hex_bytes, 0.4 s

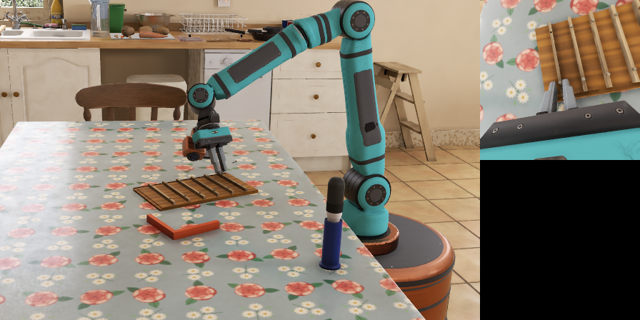R -40 600 1833, 29 84 -46, -84 0 -54, 12. Base. Camera 1395, 1 30 95, 100 -3 0

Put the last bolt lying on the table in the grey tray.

88E7A868B7807BC8CFDE8800800800
